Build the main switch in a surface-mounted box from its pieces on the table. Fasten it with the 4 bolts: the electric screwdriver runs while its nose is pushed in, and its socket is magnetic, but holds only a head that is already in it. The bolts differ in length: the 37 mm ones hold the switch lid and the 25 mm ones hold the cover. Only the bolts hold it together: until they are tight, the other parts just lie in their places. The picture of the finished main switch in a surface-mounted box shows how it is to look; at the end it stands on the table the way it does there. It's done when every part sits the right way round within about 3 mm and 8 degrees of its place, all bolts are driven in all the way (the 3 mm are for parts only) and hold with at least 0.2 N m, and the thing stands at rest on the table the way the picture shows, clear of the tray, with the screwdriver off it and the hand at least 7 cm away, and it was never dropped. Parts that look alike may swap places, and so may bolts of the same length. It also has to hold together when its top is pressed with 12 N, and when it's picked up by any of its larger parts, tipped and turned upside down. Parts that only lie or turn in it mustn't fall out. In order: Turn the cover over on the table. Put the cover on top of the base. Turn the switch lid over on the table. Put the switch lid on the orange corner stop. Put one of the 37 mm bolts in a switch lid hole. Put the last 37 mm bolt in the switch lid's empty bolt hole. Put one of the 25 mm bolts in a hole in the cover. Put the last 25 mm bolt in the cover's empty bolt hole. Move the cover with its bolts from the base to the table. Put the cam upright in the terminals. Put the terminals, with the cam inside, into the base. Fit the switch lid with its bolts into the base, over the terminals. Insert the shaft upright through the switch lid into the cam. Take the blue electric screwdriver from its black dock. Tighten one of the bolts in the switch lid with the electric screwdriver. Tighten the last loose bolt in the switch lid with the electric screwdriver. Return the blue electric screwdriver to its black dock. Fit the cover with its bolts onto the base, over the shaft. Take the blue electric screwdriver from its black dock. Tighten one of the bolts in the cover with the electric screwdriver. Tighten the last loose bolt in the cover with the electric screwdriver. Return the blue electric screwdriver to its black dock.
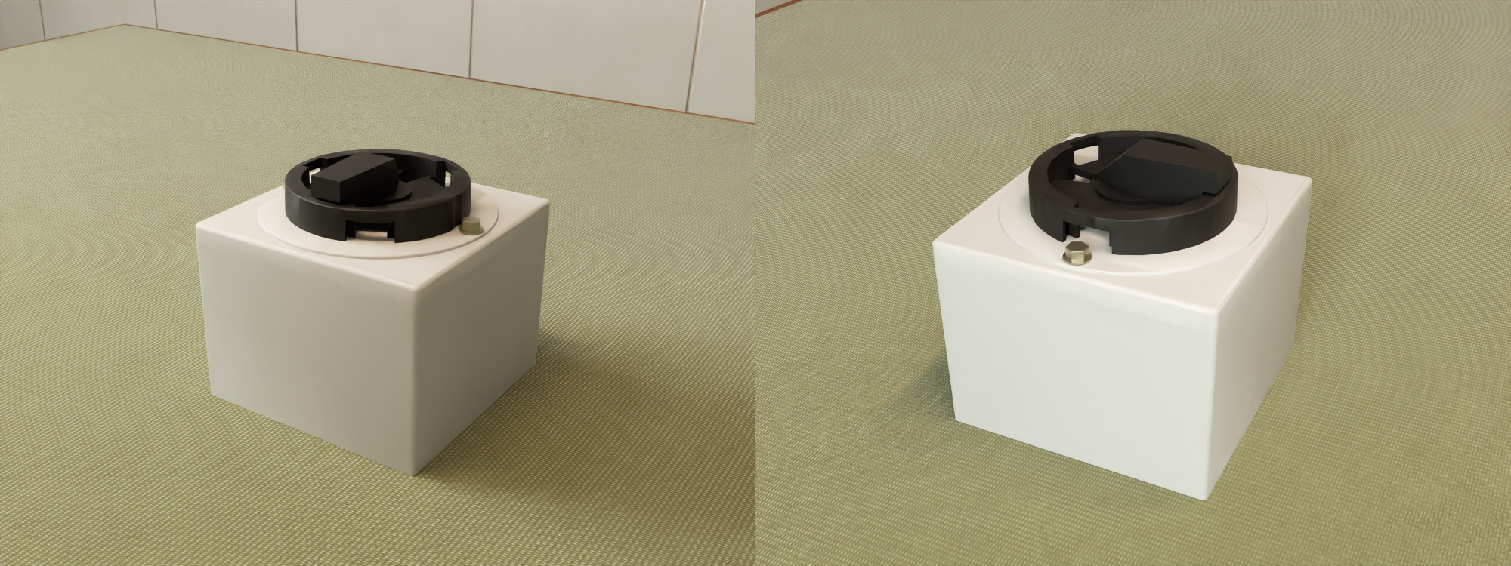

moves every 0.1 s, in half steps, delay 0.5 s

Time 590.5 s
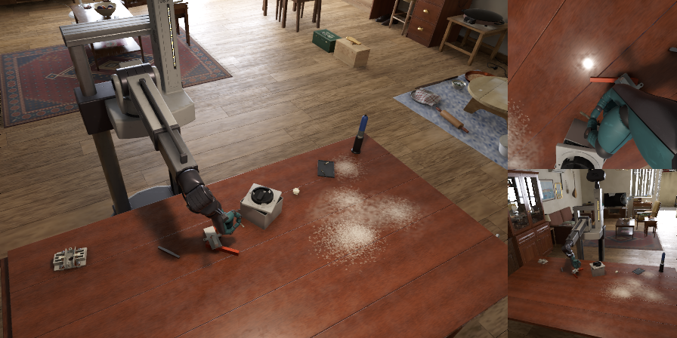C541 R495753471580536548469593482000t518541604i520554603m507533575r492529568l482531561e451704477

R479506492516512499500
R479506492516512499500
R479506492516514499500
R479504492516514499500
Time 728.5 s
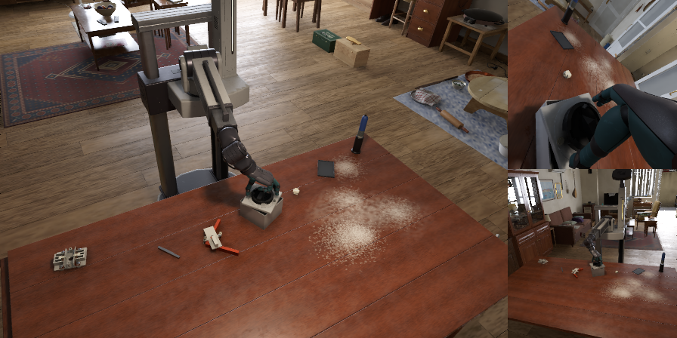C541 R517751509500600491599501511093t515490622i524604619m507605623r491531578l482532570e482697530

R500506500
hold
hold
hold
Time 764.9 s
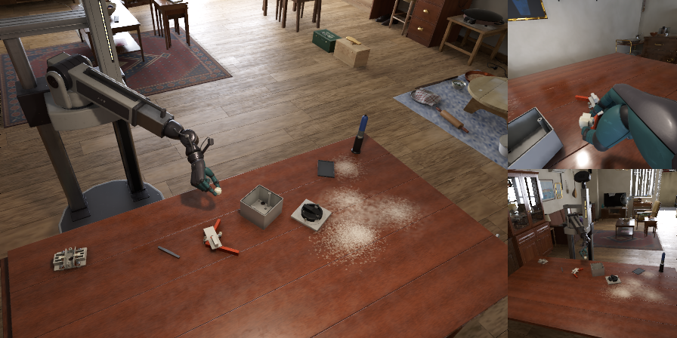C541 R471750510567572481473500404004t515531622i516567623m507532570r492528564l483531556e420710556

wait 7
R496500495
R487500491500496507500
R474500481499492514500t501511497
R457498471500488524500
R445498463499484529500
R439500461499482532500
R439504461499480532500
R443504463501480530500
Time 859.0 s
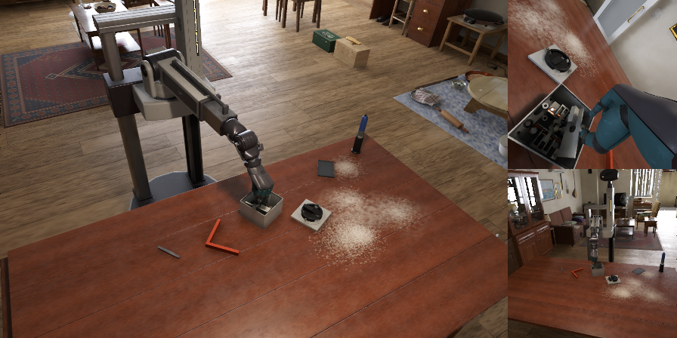C541 R513751502480598493576511436011t515526622i515569623m507536586r492531578l482532570e484695538

R498514499
R500512497
R500508497
hold
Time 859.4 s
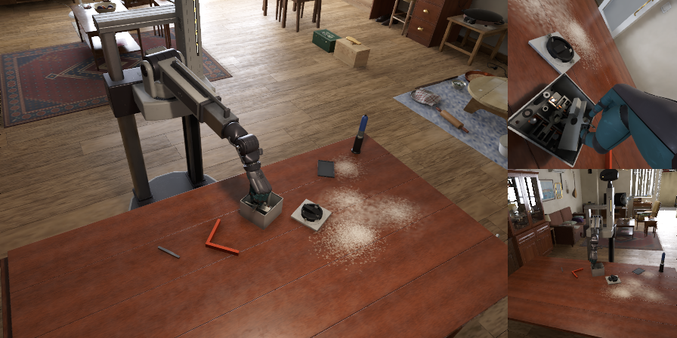C541 R512755501476597492576514436011t515526622i515569623m507536586r492531578l482532570e484698538

hold
hold
hold
hold
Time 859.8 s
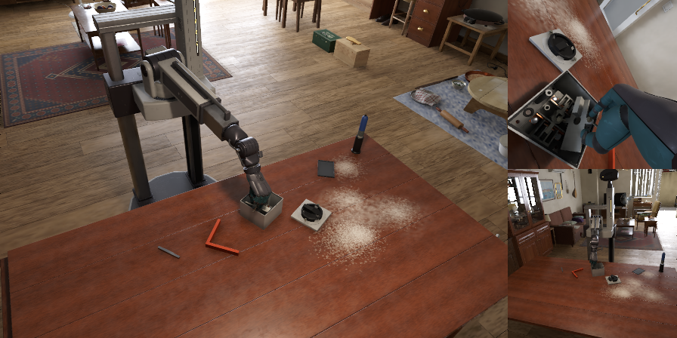C541 R512758501476597492576514436011t515526622i515569623m507536586r492531578l482532570e484700538

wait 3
R497500500
hold
R496500499
R496502499
hold
R497500500
R496498502
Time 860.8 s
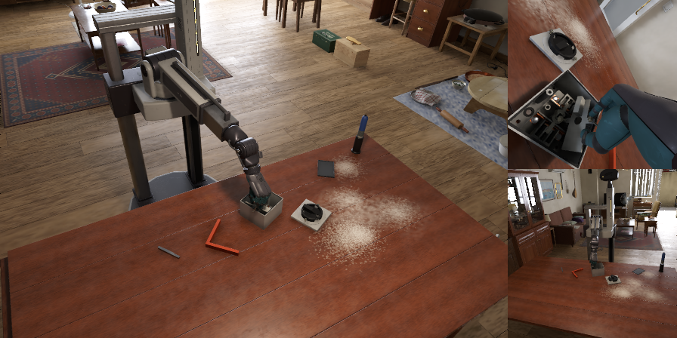C541 R512758501476597492576513436011t515526622i515569623m507536586r492531578l482532570e484700538

R494500501
R496500499
R496500499
R494500501
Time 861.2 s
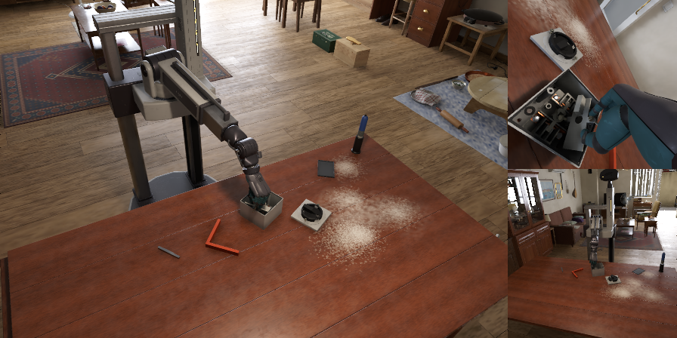C541 R511758501476597492576513436011t515526622i515569623m507536586r492531578l482532570e484700538

R494500501
R494500501
hold
R497500500
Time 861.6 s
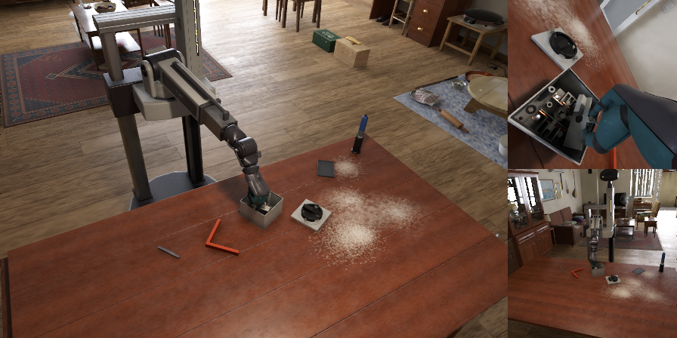C541 R510758502476597492576513436011t515526622i515569623m507536586r492531578l482532570e483700539

R494500501i500498500
hold
R496502499
R496502499i500495499
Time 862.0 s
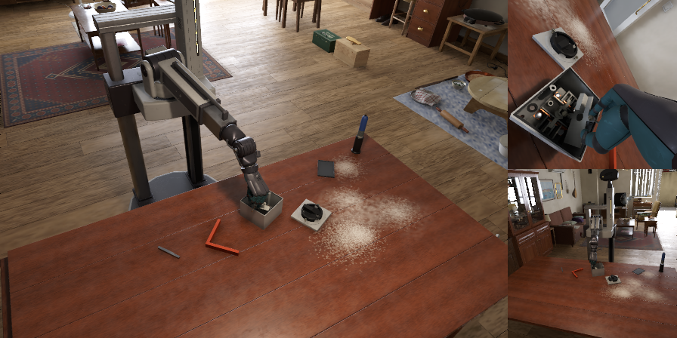C541 R510758502476597492576513436012t515526622i515570623m507536586r492531578l482532570e482700539

hold
hold
Ri500499500
hold
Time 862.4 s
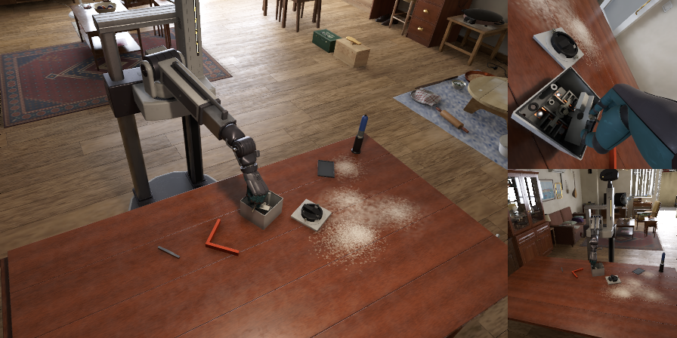C541 R509758503476597492576513436013t515526622i515572623m507536586r492531578l482532570e482700540

hold
Ri500502500
hold
hold
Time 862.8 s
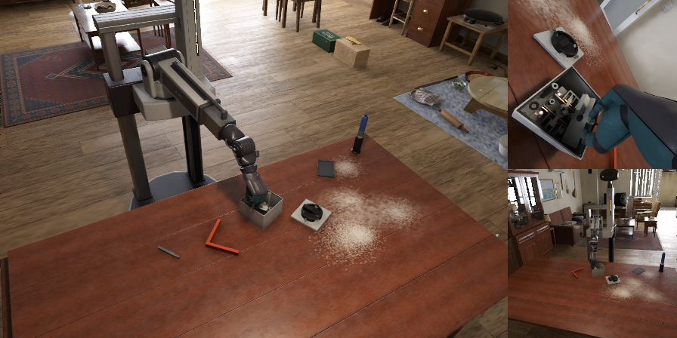C541 R509758503476597492576513436010t515526622i515567622m507536586r492531578l482532570e481700540

hold
Ri500499500
hold
hold
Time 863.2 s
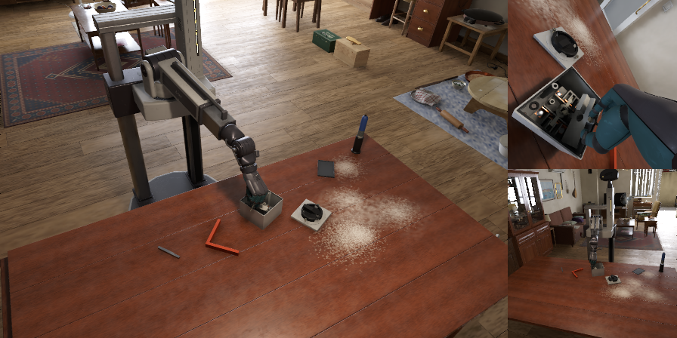C541 R509758503476597492576513436011t515526622i515569623m507536586r492531578l482532570e481700540

Ri500501500
hold
hold
Ri500499500
Ri500499500
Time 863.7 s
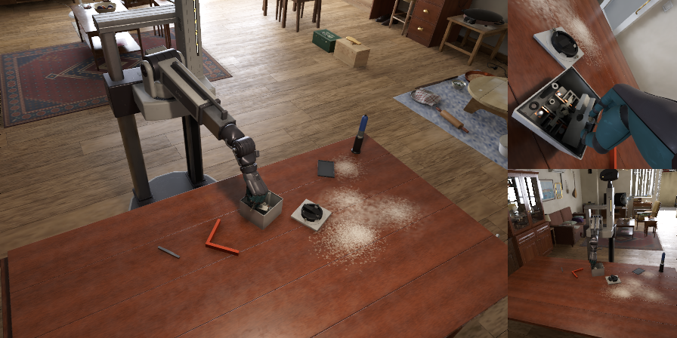C541 R509758503476597492576513436011t515526622i515568623m507536586r492531578l482532570e481700540

hold
Ri500501500
hold
hold
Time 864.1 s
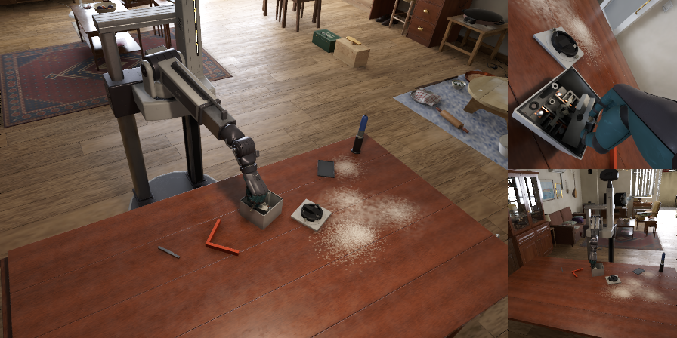C541 R509758503476597492576513436011t515526622i515569623m507536586r492531578l482532570e481700540

Ri500499500
Ri500499500
hold
Ri500501500
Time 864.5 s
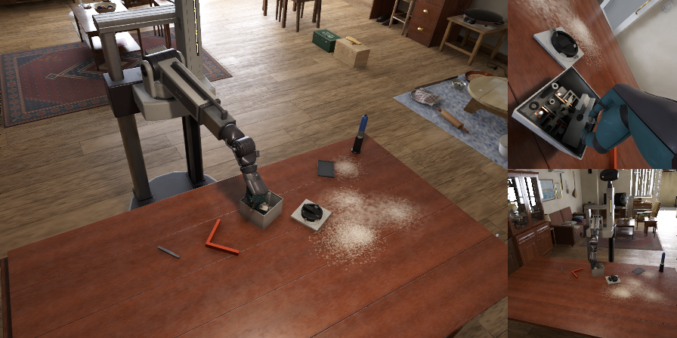C541 R509758503476597492576513436011t515526622i515569623m507536586r492531578l482532570e481700540

hold
hold
Ri500499500
hold
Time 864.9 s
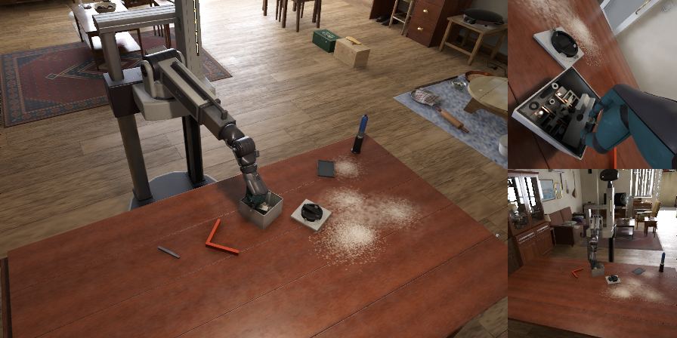C541 R509758503476597492576513436011t515526622i515568623m507536586r492531578l482532570e481700540

hold
Ri500501500
Ri500501500
hold
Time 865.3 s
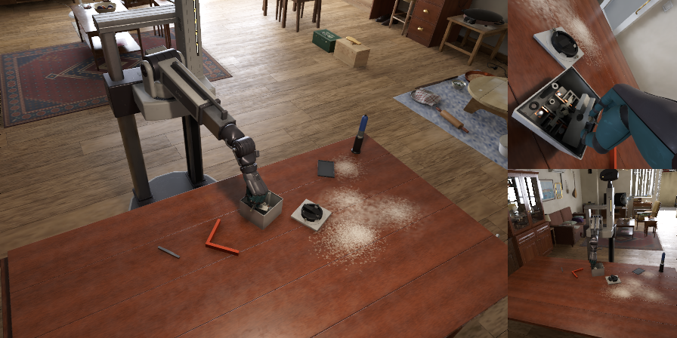C541 R509758503476597492576513436011t515526622i515569623m507536586r492531578l482532570e481700540

hold
Ri500499500
hold
hold
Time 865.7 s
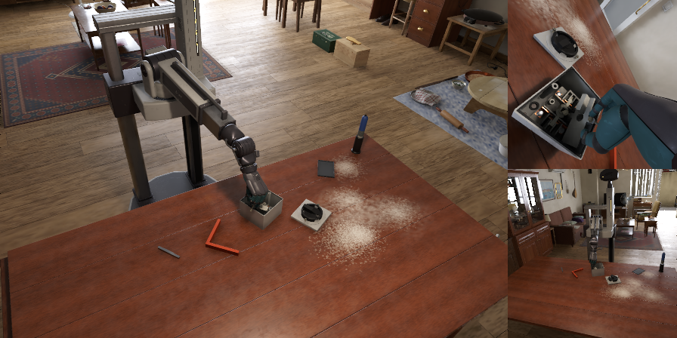C541 R509758503476597492576513436011t515526622i515569623m507536586r492531578l482532570e481700540

Ri500501500
hold
hold
Ri500500501
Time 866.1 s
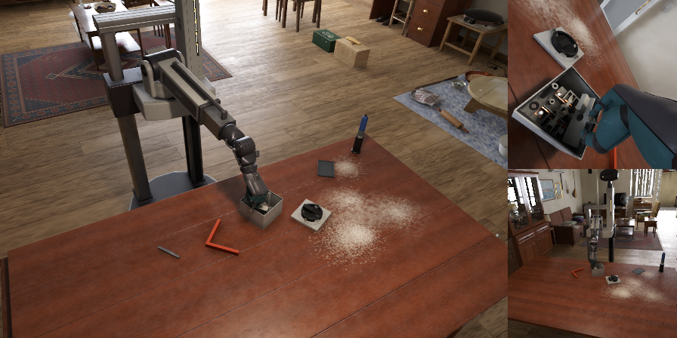C541 R509758503476597492576513436011t515526622i515569623m507536586r492531578l482532570e481700540

Ri500499500
Ri500499500
hold
hold
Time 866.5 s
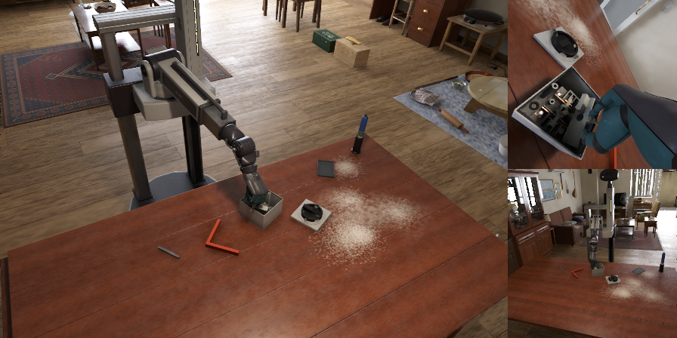C541 R509758503476597492576513436011t515526622i515569623m507536586r492531578l482532570e481700540

Ri499501500
hold
hold
hold
